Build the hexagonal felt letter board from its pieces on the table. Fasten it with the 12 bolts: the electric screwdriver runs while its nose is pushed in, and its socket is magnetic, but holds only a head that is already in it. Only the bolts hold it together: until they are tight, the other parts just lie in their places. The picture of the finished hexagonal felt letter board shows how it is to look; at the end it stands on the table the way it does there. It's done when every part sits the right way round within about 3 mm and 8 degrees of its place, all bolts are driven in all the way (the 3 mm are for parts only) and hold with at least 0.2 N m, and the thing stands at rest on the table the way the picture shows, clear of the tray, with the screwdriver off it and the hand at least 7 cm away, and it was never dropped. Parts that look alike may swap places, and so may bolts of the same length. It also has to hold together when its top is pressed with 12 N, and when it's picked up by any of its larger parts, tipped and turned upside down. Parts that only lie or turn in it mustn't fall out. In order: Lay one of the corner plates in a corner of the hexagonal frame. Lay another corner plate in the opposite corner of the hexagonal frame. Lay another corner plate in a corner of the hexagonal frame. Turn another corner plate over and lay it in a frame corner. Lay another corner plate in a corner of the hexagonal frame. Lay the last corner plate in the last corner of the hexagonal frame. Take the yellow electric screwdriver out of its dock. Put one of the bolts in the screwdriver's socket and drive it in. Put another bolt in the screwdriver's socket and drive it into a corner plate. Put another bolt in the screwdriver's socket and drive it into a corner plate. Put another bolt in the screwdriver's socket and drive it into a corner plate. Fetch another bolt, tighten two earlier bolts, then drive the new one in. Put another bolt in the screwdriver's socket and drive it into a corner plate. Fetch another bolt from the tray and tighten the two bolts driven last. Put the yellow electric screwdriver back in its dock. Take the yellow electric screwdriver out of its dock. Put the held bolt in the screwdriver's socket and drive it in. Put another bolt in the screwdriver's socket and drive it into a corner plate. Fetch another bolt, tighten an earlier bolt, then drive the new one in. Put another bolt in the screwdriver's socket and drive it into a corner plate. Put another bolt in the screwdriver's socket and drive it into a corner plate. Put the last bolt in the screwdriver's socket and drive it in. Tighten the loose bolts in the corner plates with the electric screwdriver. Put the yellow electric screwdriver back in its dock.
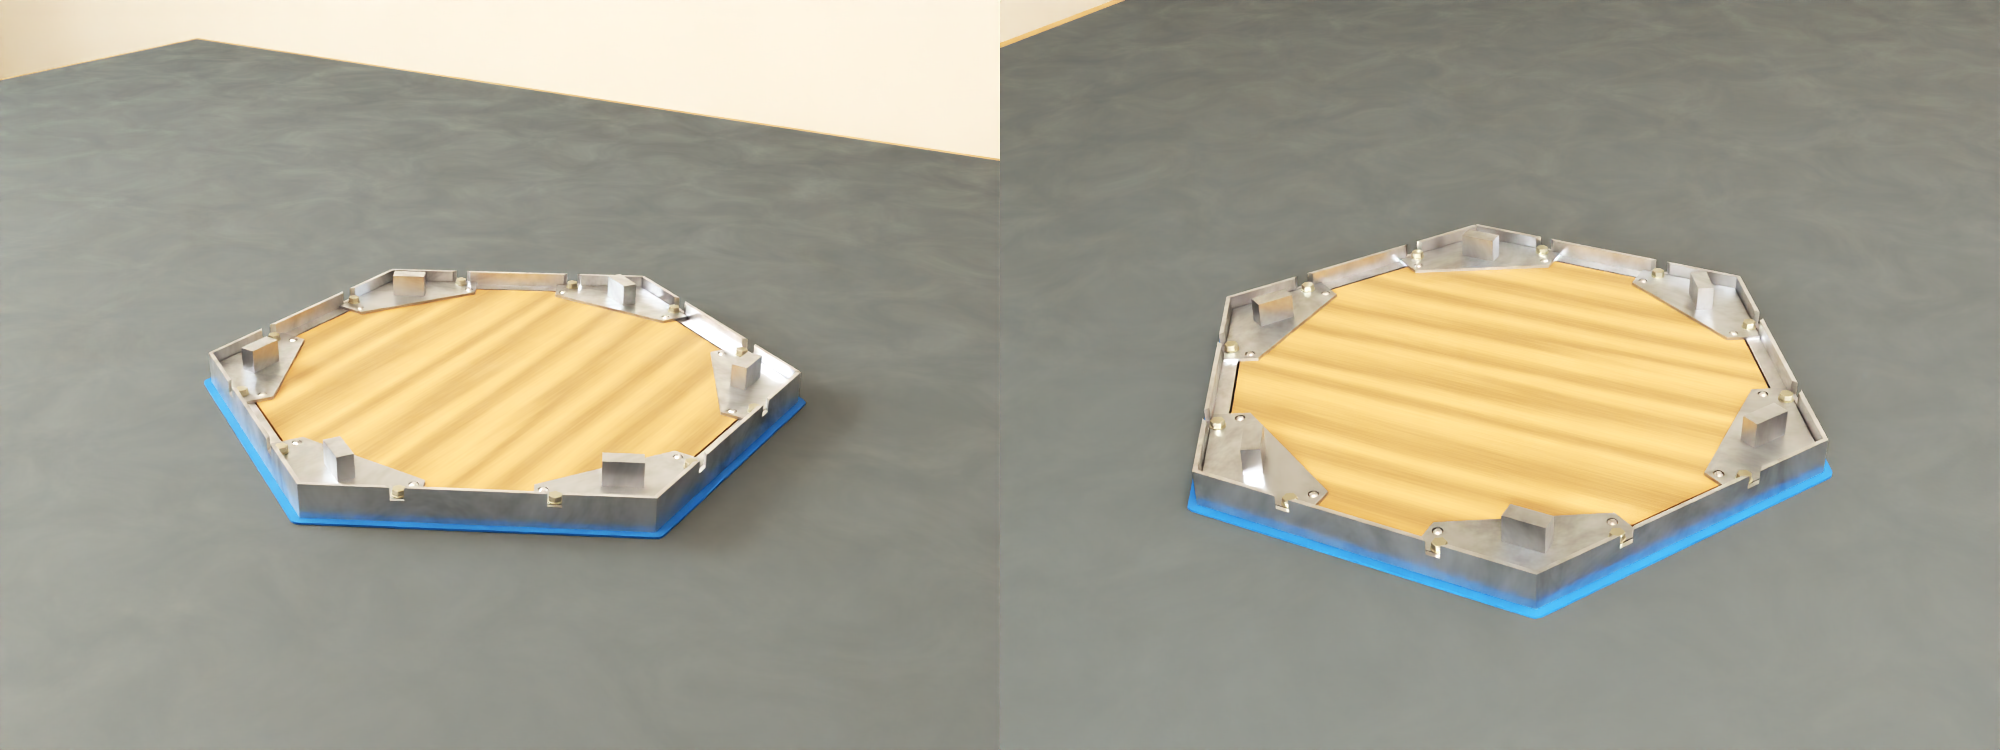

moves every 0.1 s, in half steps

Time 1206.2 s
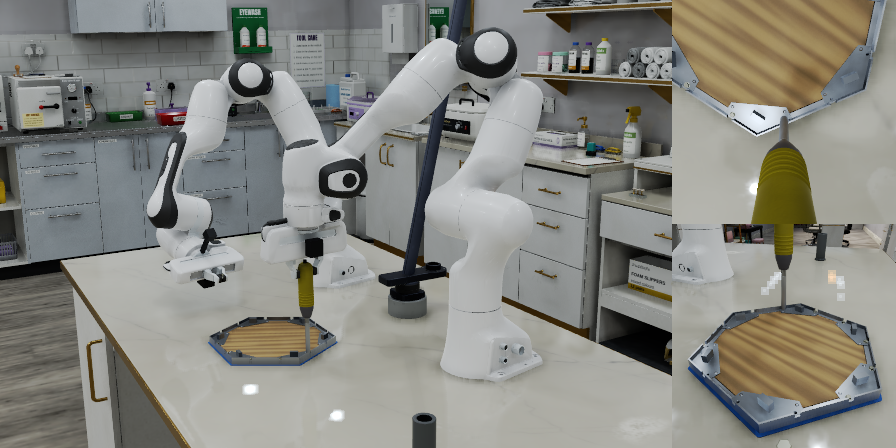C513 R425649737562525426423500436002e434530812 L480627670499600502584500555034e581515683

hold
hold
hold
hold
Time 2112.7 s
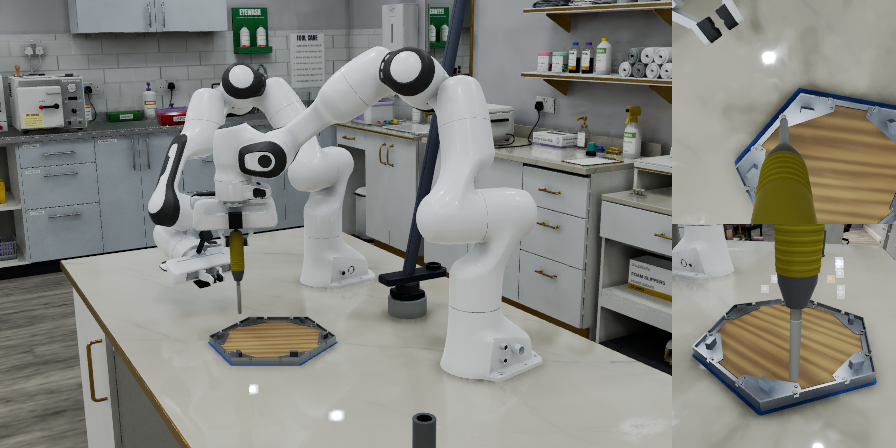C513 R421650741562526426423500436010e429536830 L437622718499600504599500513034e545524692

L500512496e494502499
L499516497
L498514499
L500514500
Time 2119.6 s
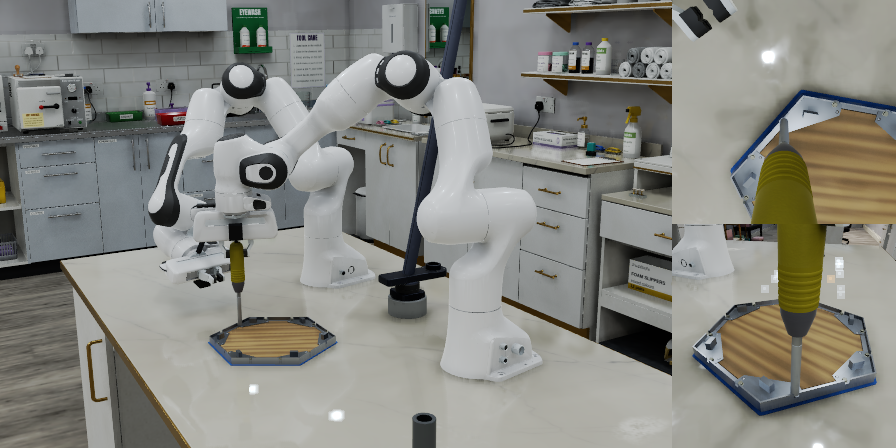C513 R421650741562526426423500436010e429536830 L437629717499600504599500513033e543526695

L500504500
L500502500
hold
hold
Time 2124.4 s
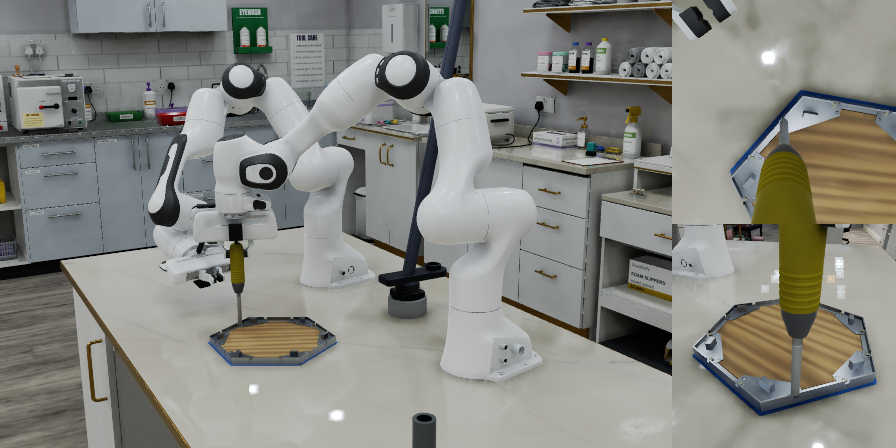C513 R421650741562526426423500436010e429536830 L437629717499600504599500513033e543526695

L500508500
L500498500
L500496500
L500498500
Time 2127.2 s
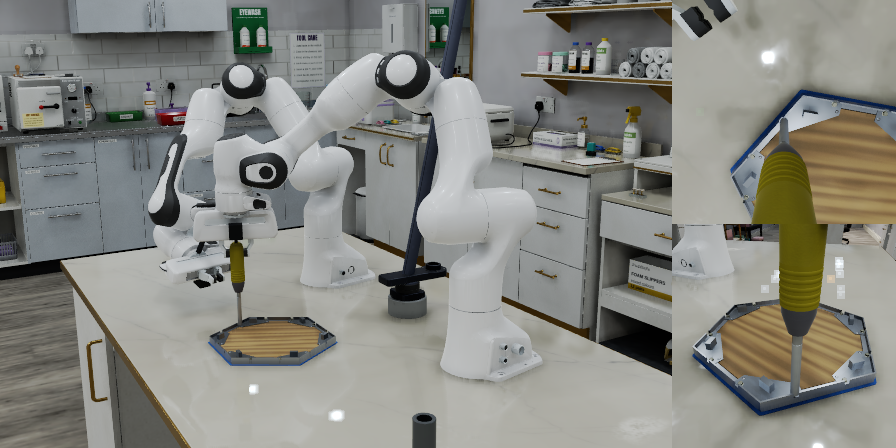C513 R421650741562526426423500436010e429536830 L437628717499600504599500513033e543526695

hold
hold
hold
hold
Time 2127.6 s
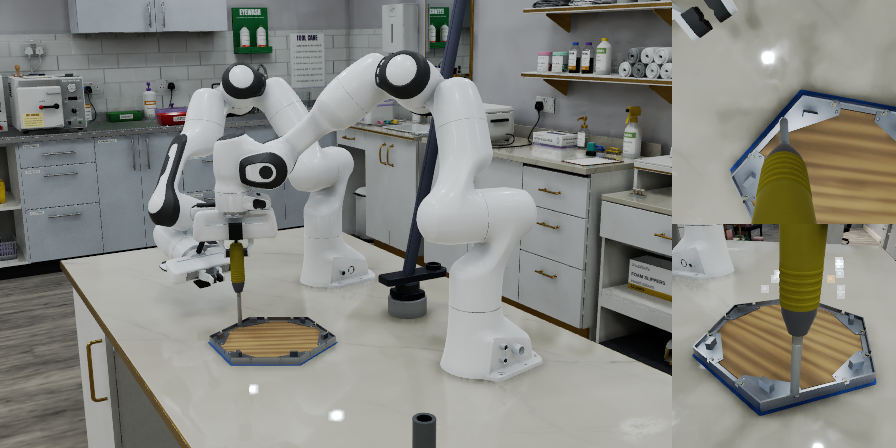C513 R421650741562526426423500436010e429536830 L437628717500600504599500513033e543526695

hold
hold
hold
hold
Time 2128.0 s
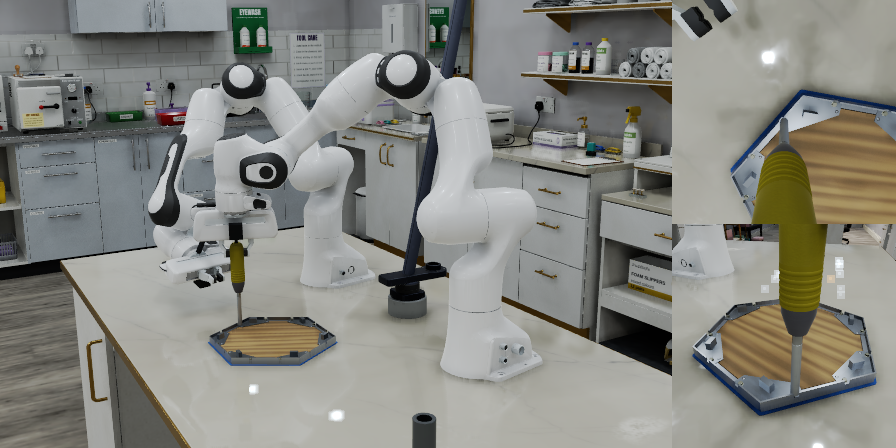C513 R421650741562526426423500436010e429536830 L437628717500600504599500513034e543526695

hold
hold
hold
hold
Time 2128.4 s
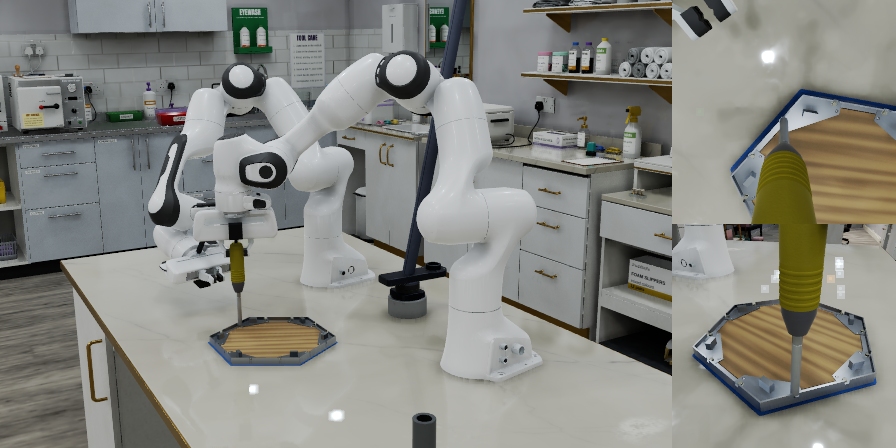C513 R421650741562526426423500436010e429536830 L437628717500600504599500513034e543526695

hold
hold
hold
hold
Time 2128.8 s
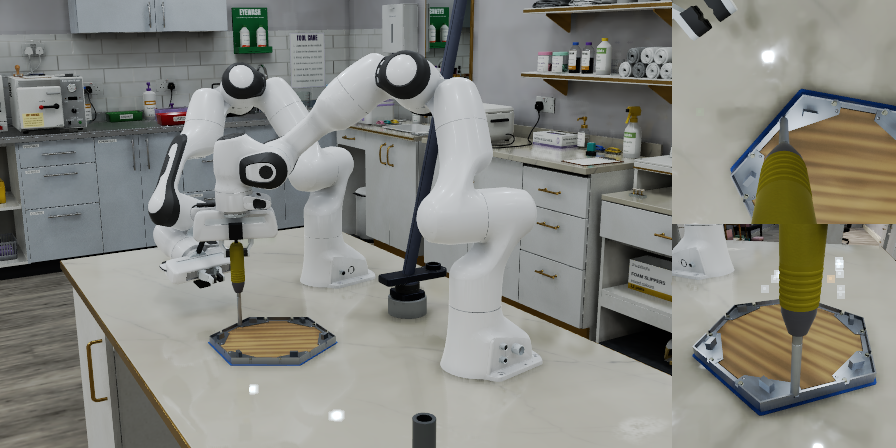C513 R421650741562526426423500436010e429536830 L437628717500600504599500513034e543526695

hold
hold
hold
hold
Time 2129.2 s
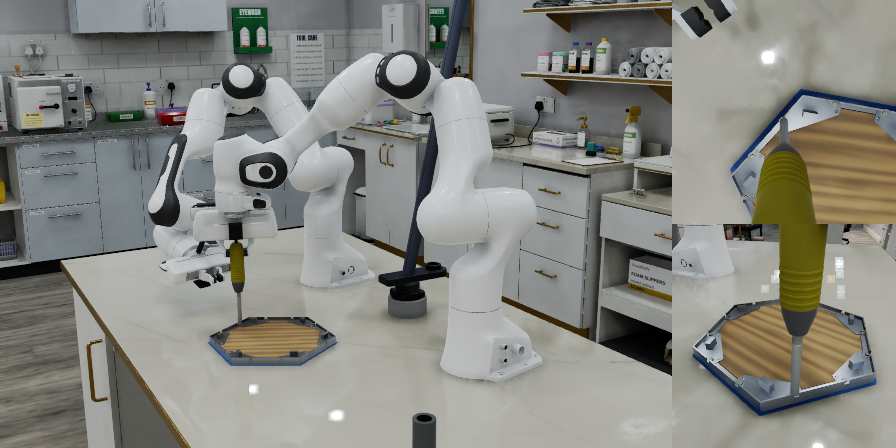C513 R421650741562526426423500436010e429536830 L437628717500600504599500513033e543526695

hold
hold
hold
hold
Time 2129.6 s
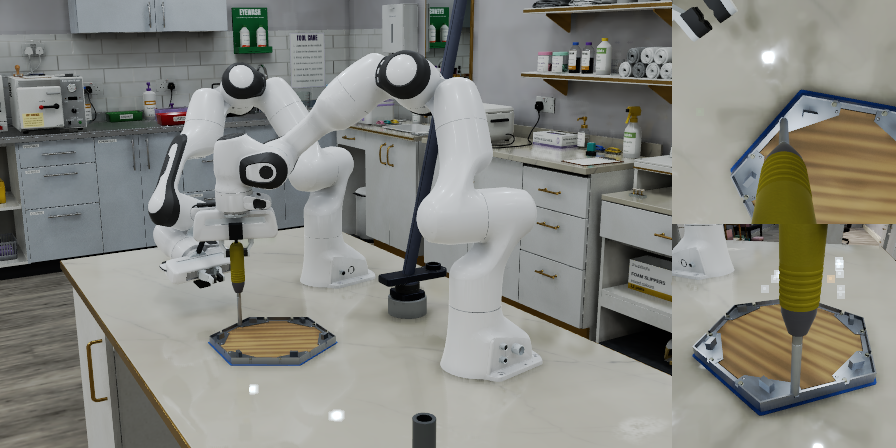C513 R421650741562526426423500436010e429536830 L437628717499600504599500513034e543526695

hold
hold
hold
hold
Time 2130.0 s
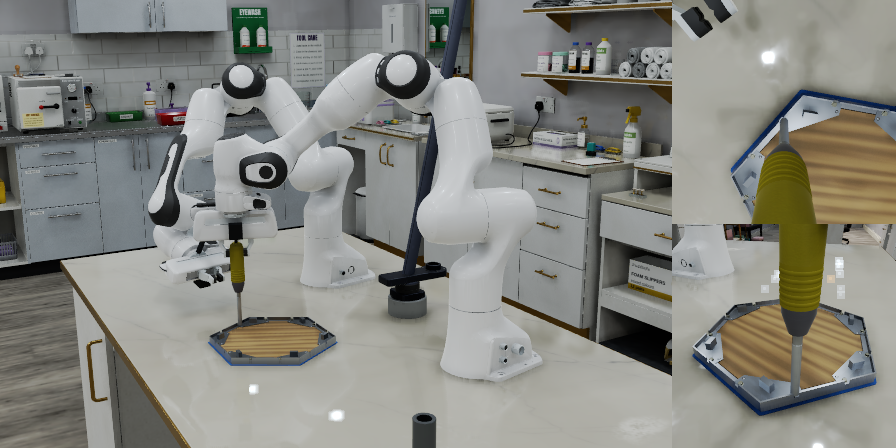C513 R421650741562526426423500436010e429536830 L437628717500600504599500513034e543526695

hold
hold
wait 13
L500500500
L500494500
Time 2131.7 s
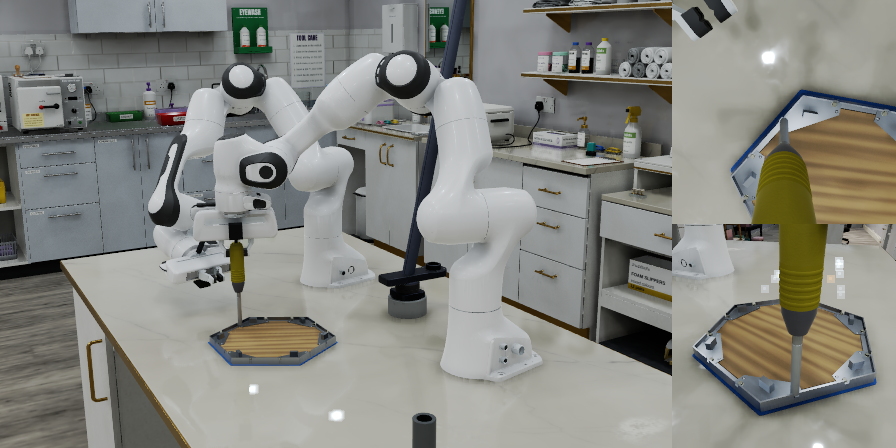C513 R421650741562526426423500436010e429536830 L437628717500600504599500513034e543526695

L499486502
L499476502
L499470502
L499472502e504490484
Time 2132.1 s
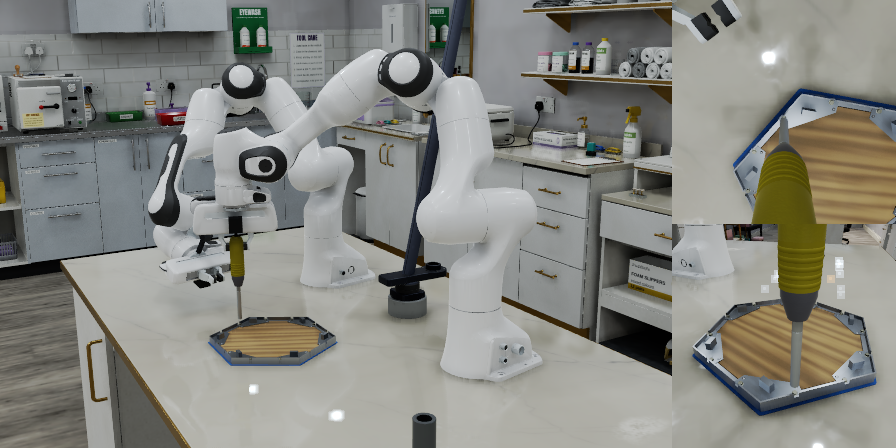C513 R421650741562526426423500436010e429536830 L437624718499600504599500513034e544525693

L499478502
L499484502
hold
hold
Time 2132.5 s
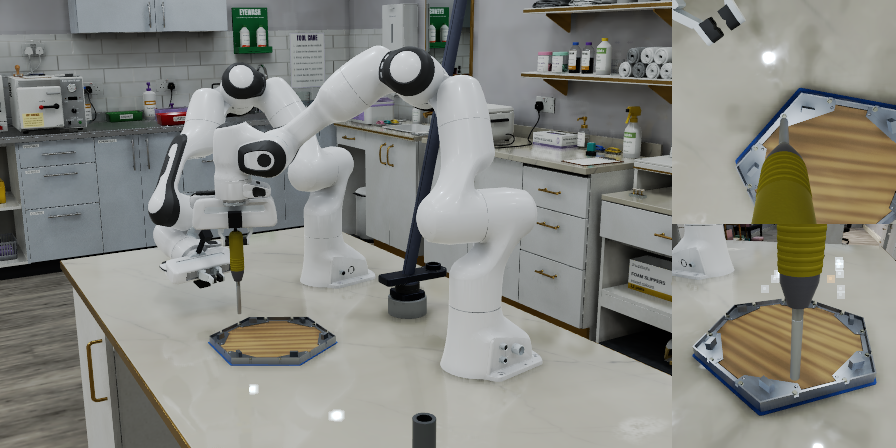C513 R421650741562526426423500436010e429536830 L437621718499600504599500513034e544523691

hold
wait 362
L504498502500498500500
L513498504500490500500
L528498507500480500500
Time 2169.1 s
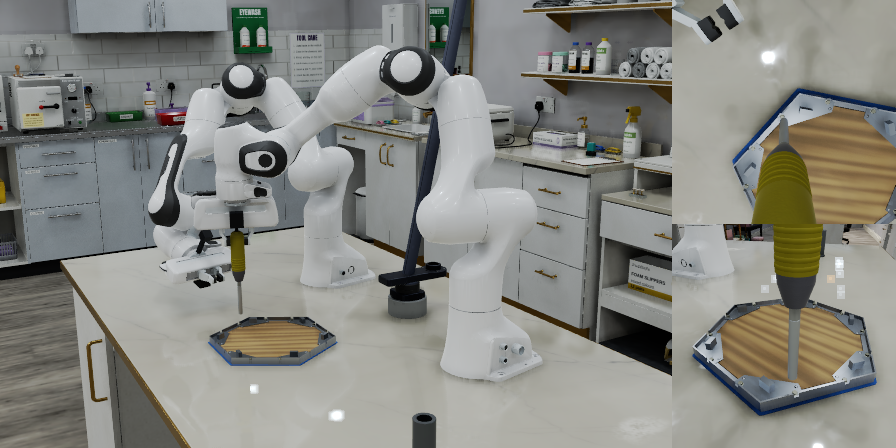C513 R421650741562526426423500436010e429536830 L438621718499600504599500517034e545523691

L548498511498466499500
L567496514498454499500
L582496519498442499500
L589496520498438499500e539466437
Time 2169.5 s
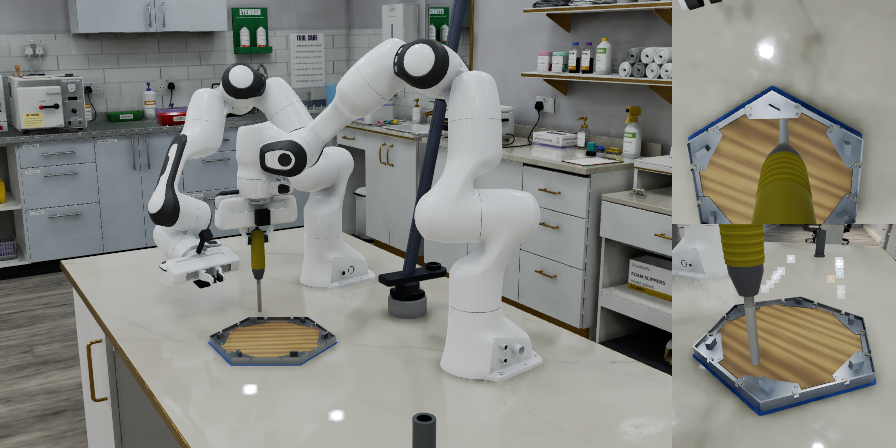C513 R421650741562526426423500436010e429536830 L452621721497600503587501550034e554517685

L582498519498444499500
L564496514499456497500e496476411
L545496509500470496500
L526500506501482498500e454496405
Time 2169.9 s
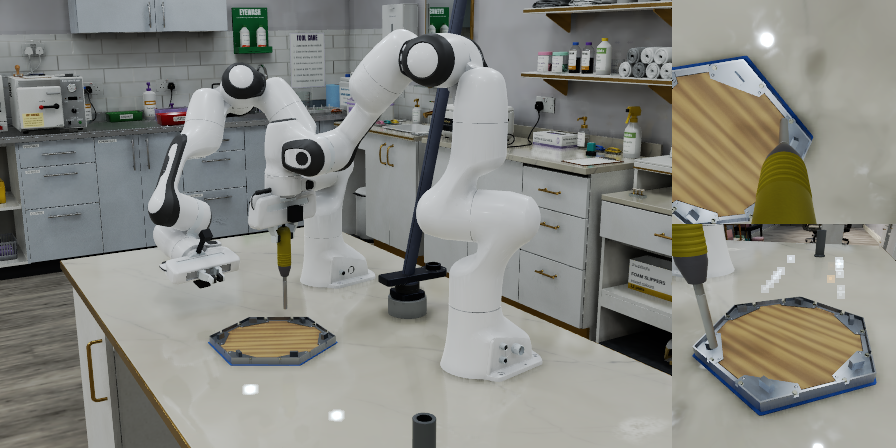C513 R421650741562526426423500436010e429536830 L466620725496600501564501576034e554512666

L513502504
hold
hold
hold
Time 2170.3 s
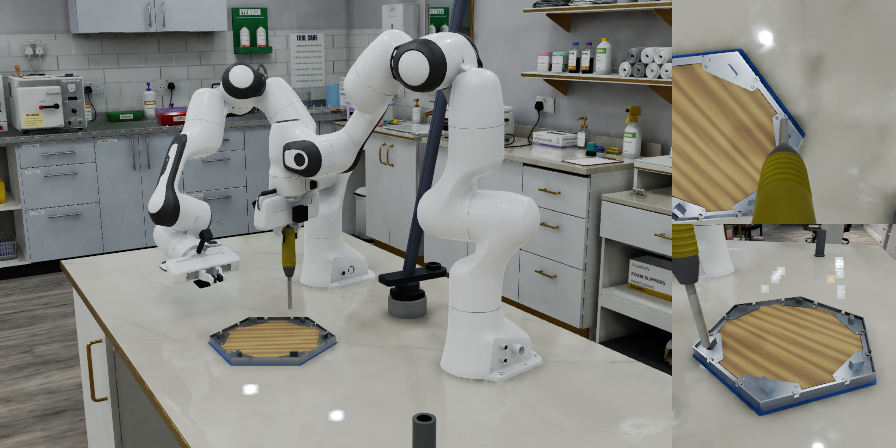C513 R421650741562526426423500436010e430536830 L467621725497600502562501578034e550512660

hold
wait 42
L502504496
L504510496
L506514496e497502505
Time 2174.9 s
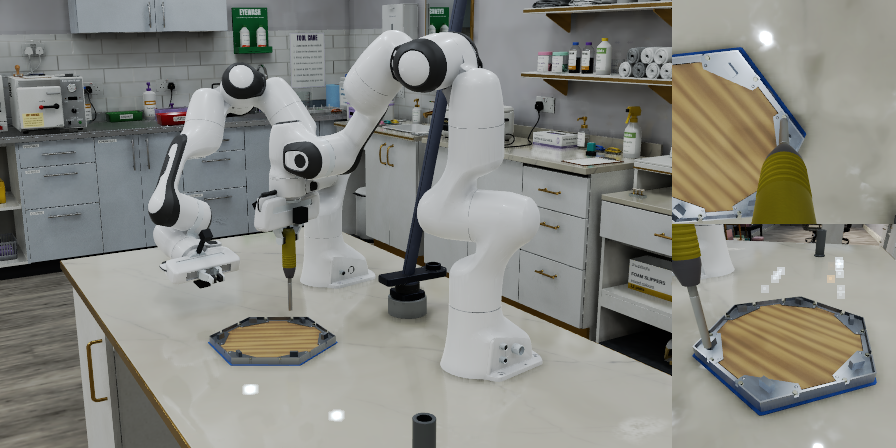C513 R421650741562526426423500436010e429536830 L468622725497600502562501578034e550512660

L503516499
L500514500
L499512502
L499510502
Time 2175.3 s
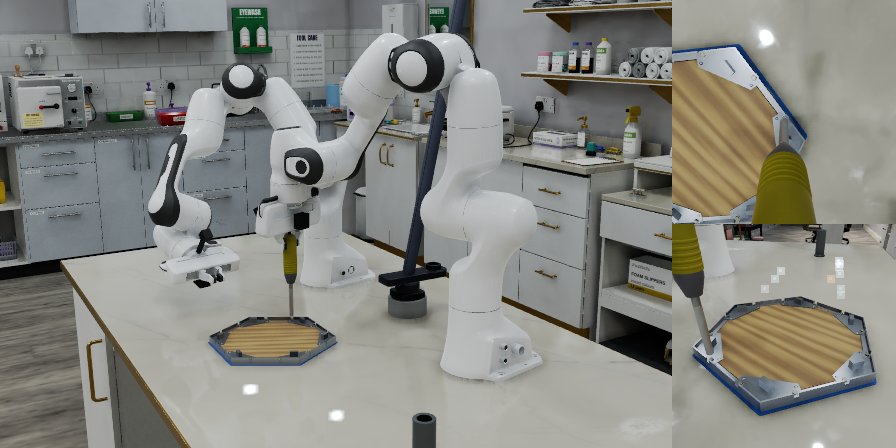C513 R421650741562526426423500436010e429536830 L468626724497600502562501578034e548513660

L499508502
L499506502
hold
L500502500
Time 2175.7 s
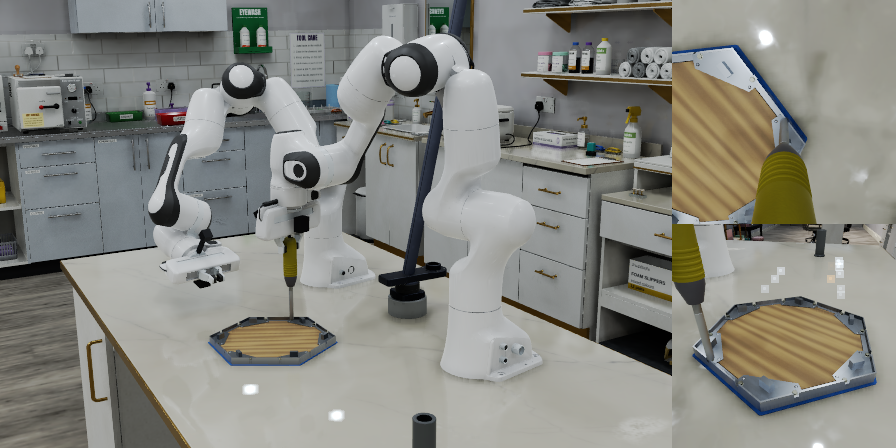C513 R421650741562526426423500436010e430536830 L468627725497600502562501578034e546514658

hold
L500502500
hold
L500500500
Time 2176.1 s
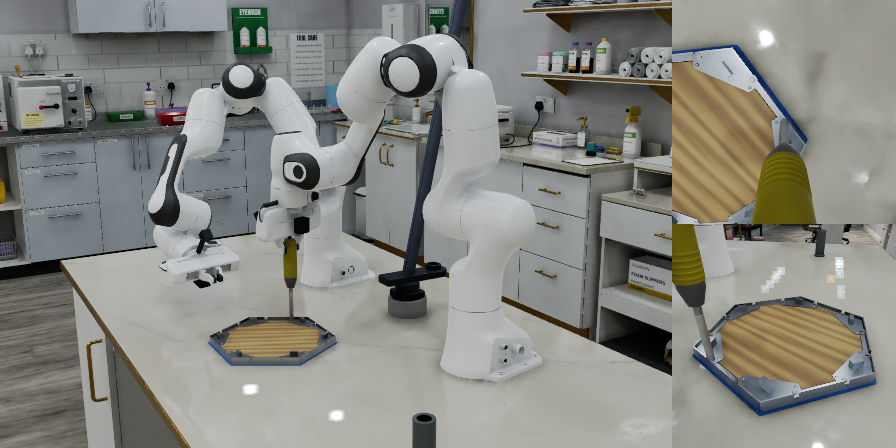C513 R421650741562526426423500436010e430536830 L468628724497600502562501578034e545514658

L499500502
hold
L500502500
hold
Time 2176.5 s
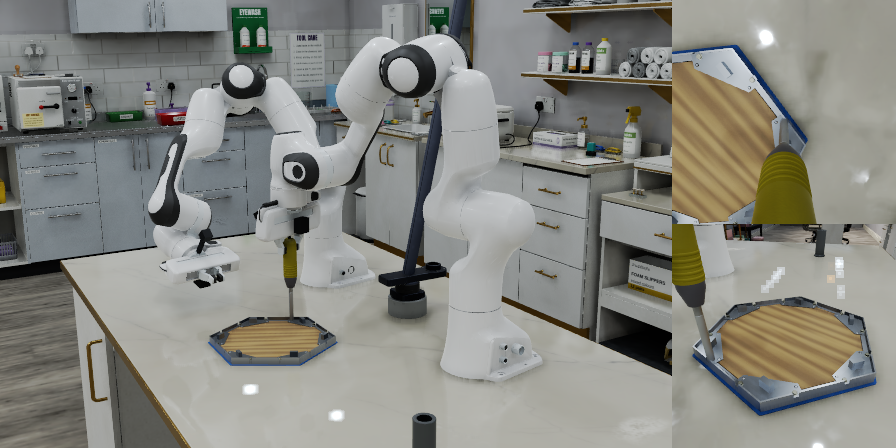C513 R421650741562526426423500436010e430536830 L468628725497600502562501578034e545514658

hold
hold
hold
hold
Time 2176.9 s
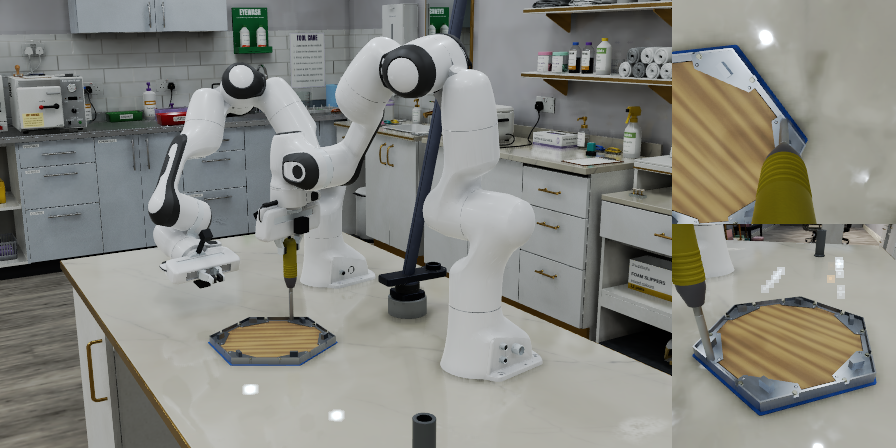C513 R421650741562526426423500436010e429536830 L468628725497600502562501578034e545514658

hold
hold
hold
hold
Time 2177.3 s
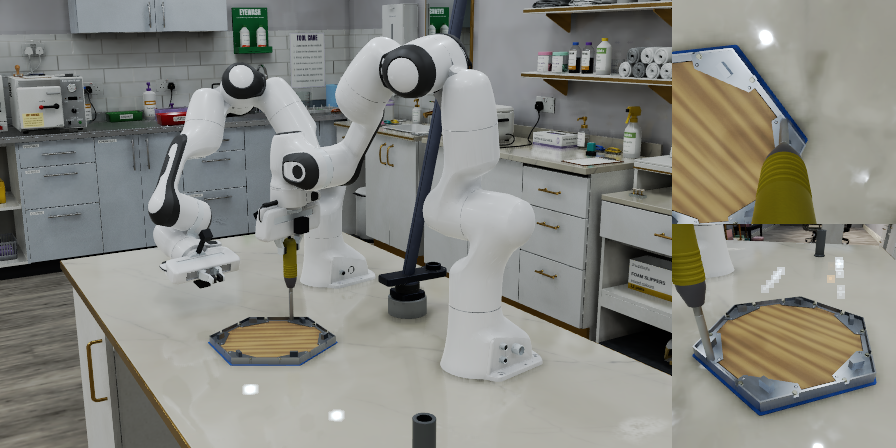C513 R421650741562526426423500436010e429536830 L468628725497600502562501578034e545514658

hold
hold
hold
hold
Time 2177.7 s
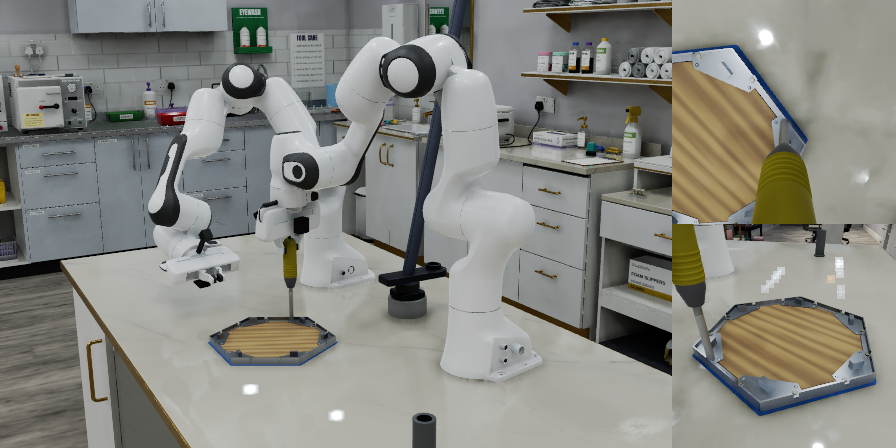C513 R421650741562526426423500436010e429536830 L468628725497600502562501578034e545514658

hold
hold
hold
hold
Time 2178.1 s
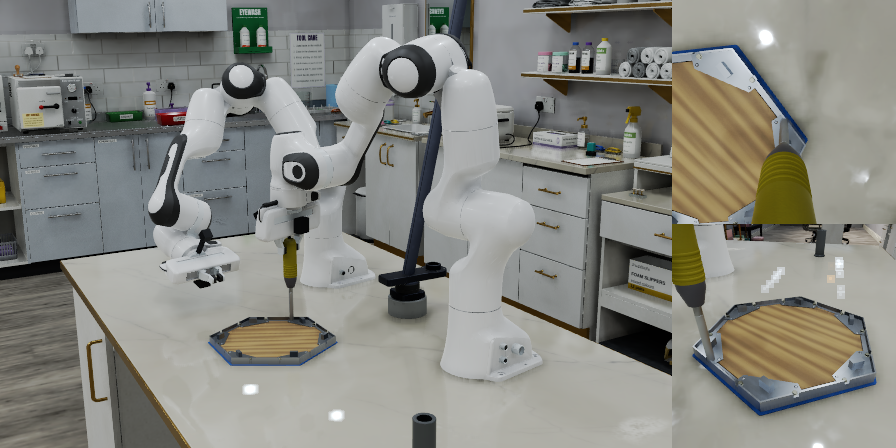C513 R421650741562526426423500436010e429536830 L468628725497600502562501578034e545514658

hold
hold
hold
hold
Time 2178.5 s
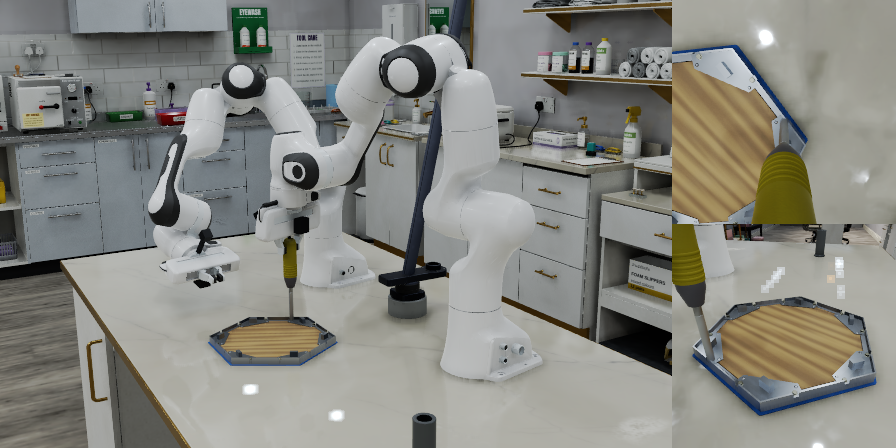C513 R421650741562526426423500436010e429536830 L468628725497600502562501578034e545514658

hold
hold
hold
hold
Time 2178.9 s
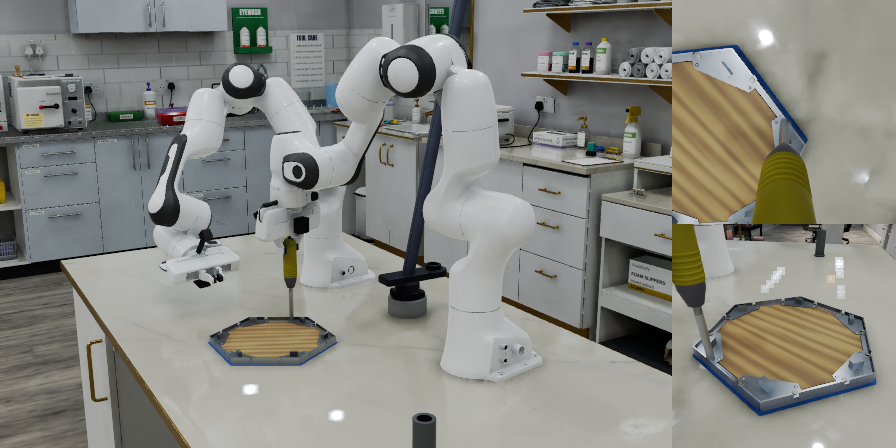C513 R421650741562526426423500436010e429536830 L468628725497600502562501578034e545514658

hold
hold
hold
hold
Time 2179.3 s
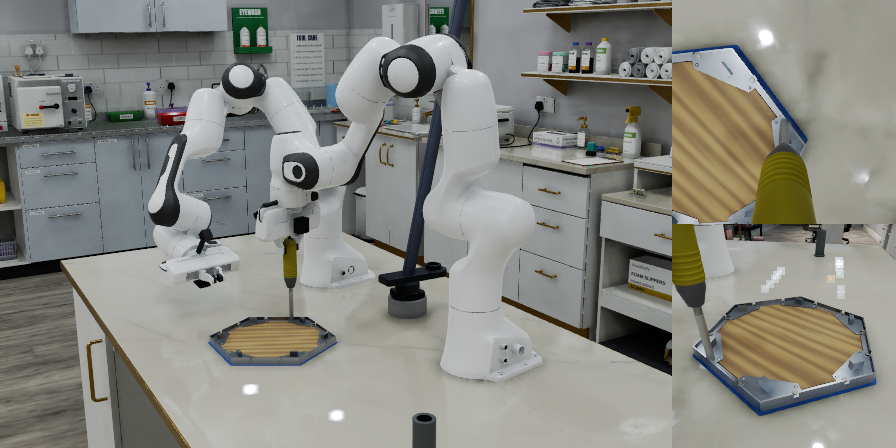C513 R421650741562526426423500436010e429536830 L468628725497600502562501578034e545514658

hold
hold
hold
hold
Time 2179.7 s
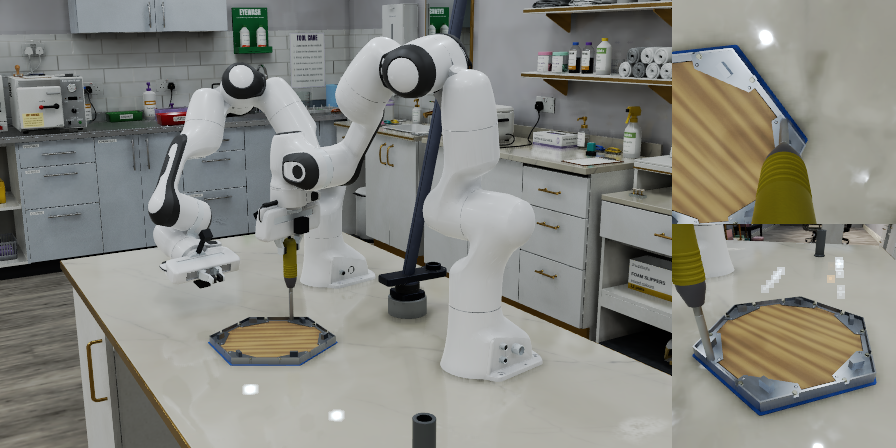C513 R421650741562526426423500436010e429536830 L468628725497600502562501578034e545514658

hold
hold
hold
hold
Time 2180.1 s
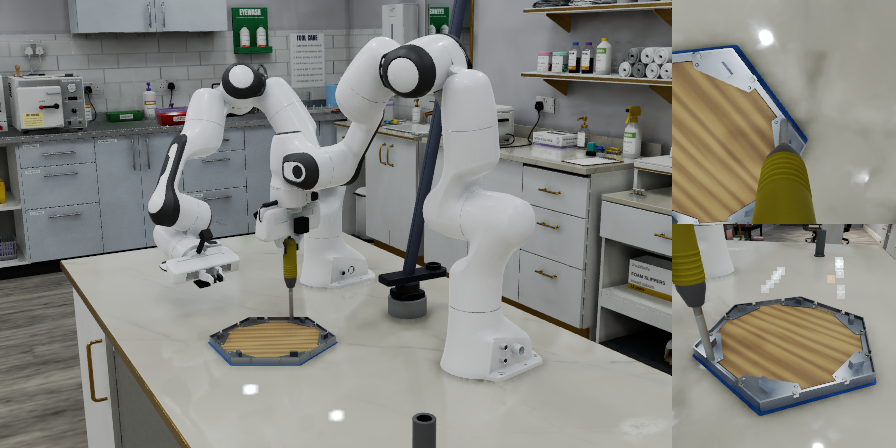C513 R421650741562526426423500436010e429536830 L468628725497600502562501578034e545514658

hold
hold
hold
hold
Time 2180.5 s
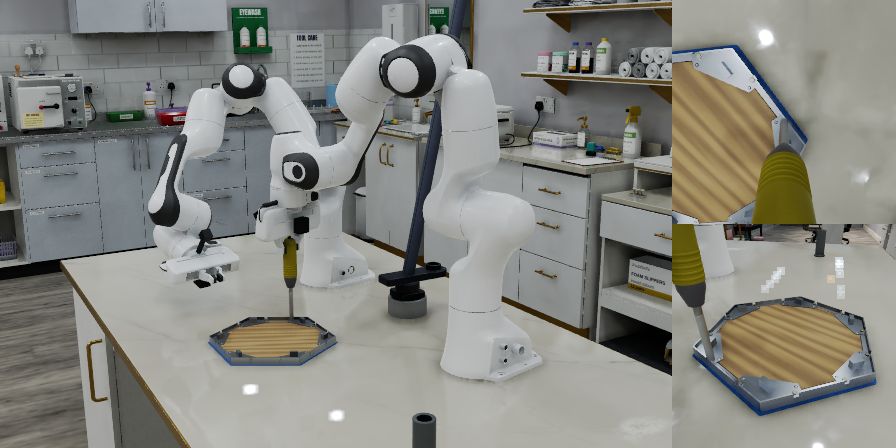C513 R421650741562526426423500436010e429536830 L468628725497600502562501578034e545514658

hold
hold
hold
hold
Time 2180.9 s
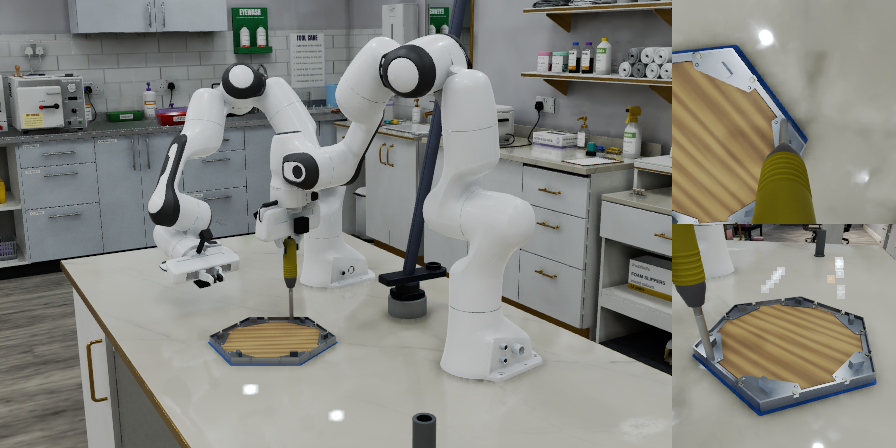C513 R421650741562526426423500436010e429536830 L468628725497600502562501578034e545514658

hold
hold
hold
hold
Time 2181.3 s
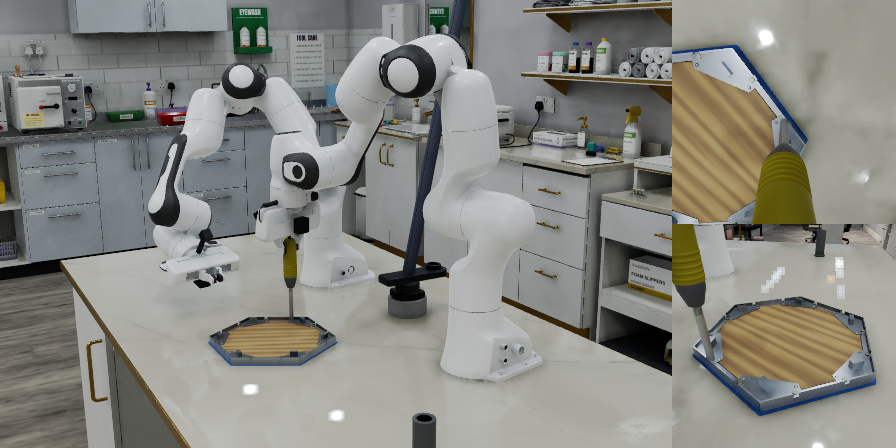C513 R421650741562526426423500436010e429536830 L468628725497600502562501578034e545514658

hold
hold
hold
hold
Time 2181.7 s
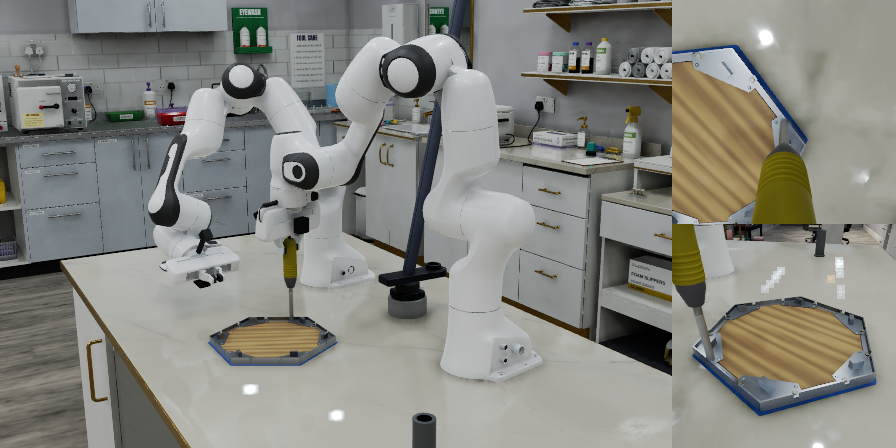C513 R421650741562526426423500436010e429536830 L468628725497600502562501578034e545514658

hold
hold
hold
hold
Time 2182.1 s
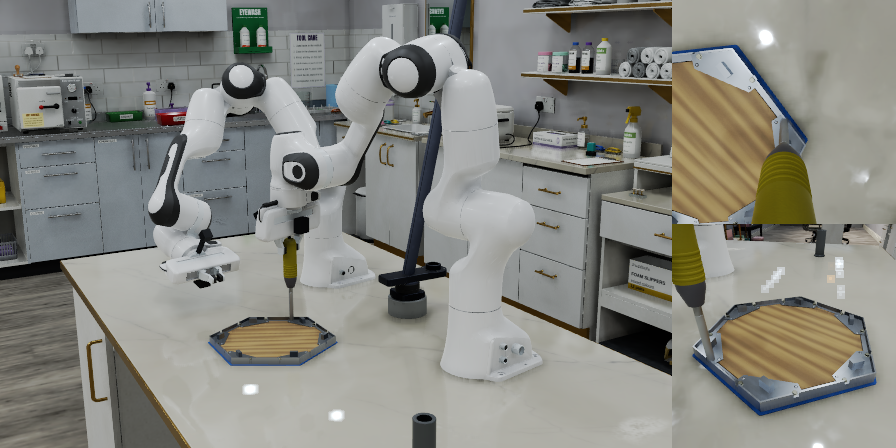C513 R421650741562526426423500436010e429536830 L468628725497600502562501578034e545514658

hold
hold
hold
hold
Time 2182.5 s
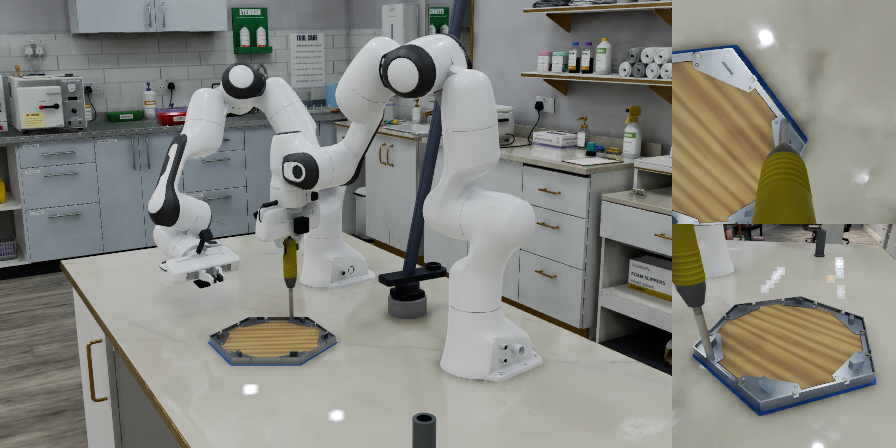C513 R421650741562526426423500436010e429536830 L468628725497600502562501578034e545514658

hold
hold
hold
hold
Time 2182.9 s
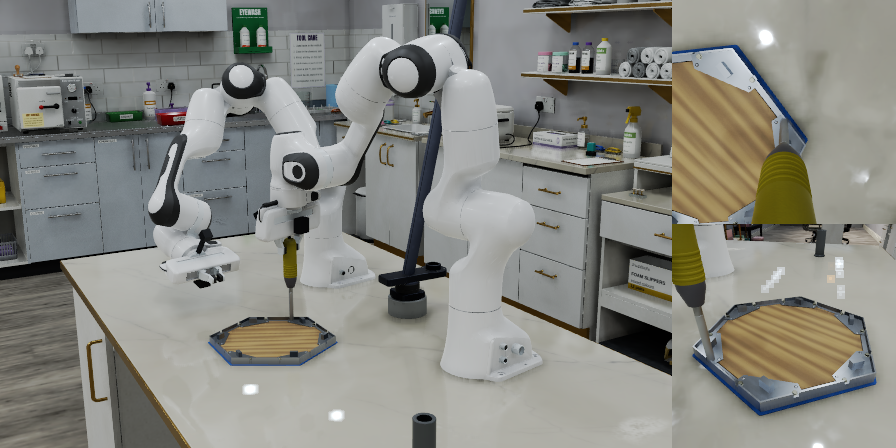C513 R421650741562526426423500436010e429536830 L468628725497600502562501578034e545514658

hold
hold
hold
hold
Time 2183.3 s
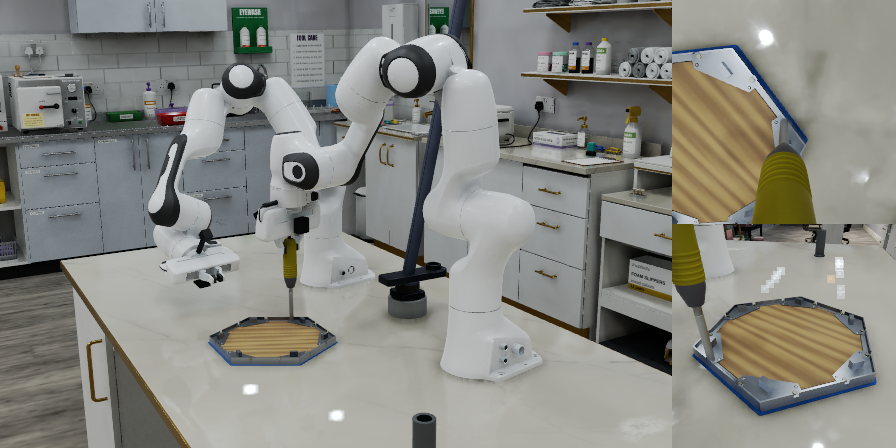C513 R421650741562526426423500436010e429536830 L468628725497600502562501578034e545514658

hold
hold
hold
hold
